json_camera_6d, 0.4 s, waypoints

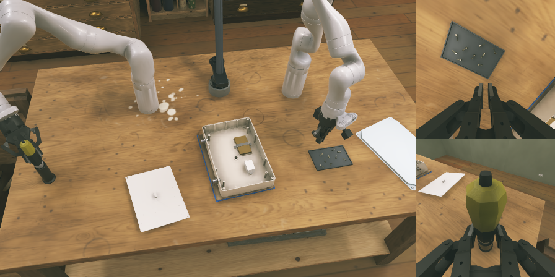R -614 56 1205, 56 83 6, -74 53 -41, 34. L 424 -4 1296, 0 61 79, -79 49 -38, 9. Camera 1131, 0 -61 -79
{"right": {"position": [-0.614, 0.056, 1.205], "rotation": [0.369, -0.179, -0.912, -0.745, 0.530, -0.406], "gripper": 0.034}, "left": {"position": [0.424, -0.004, 1.296], "rotation": [0.618, 0.621, -0.483, -0.786, 0.486, -0.381], "gripper": 0.009}}

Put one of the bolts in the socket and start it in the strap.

{"right": {"position": [-0.614, 0.056, 1.204], "rotation": [0.368, -0.176, -0.913, -0.752, 0.522, -0.404], "gripper": 0.024}, "left": {"position": [0.466, -0.007, 1.312], "rotation": [0.476, 0.696, -0.538, -0.879, 0.376, -0.293], "gripper": 0.009}}
